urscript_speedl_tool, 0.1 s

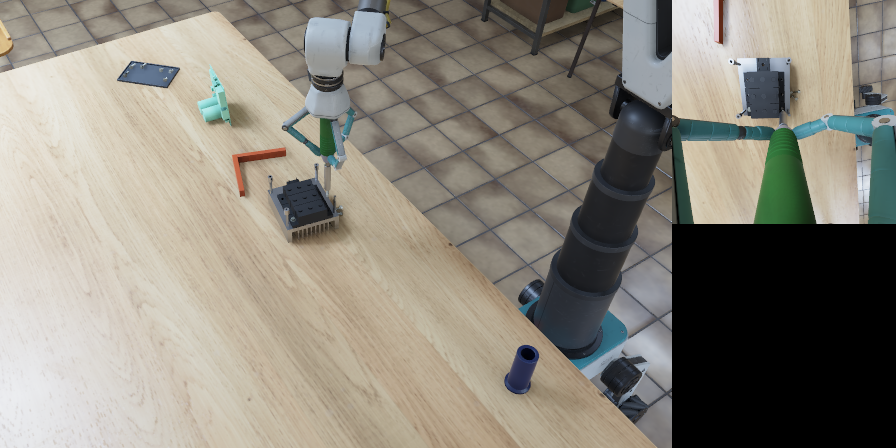R -4 960 1099, 1 100 2, 99 -1 -16, 21, tips 0 -18 165, 15 8 166, -14 7 165. Base. Camera 1141, 1 72 69, 100 -1 0

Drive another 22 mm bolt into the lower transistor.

speedl(in_tool([-0.006, 0.000, 0.068, 0.00, 0.00, 0.00]), a=5)
rq_move(246)
set_thumb([0.000, 0.000, 0.000])
set_index([0.000, 0.000, 0.000])
set_middle([0.000, 0.000, 0.000])
set_base([0.000, 0.000, 0.00])
